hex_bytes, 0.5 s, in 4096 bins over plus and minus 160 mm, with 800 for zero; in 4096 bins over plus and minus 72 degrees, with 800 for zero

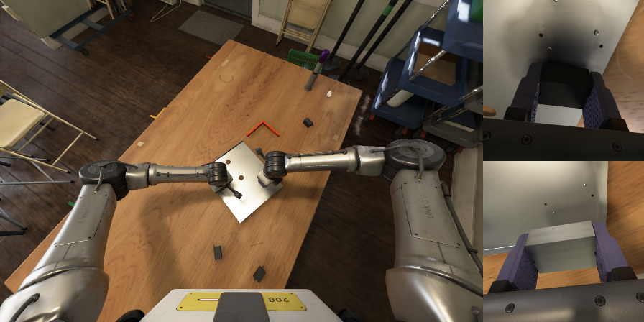R 115 677 180, 0 100 -1, 78 1 62, 58. L -89 748 170, 0 100 0, -78 0 -63, 44. Base. Head 0 69. Camera 777, 0 93 36, 100 0 0

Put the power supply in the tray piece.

8008008008008008007E18037FE83F800800800A31800800800800800
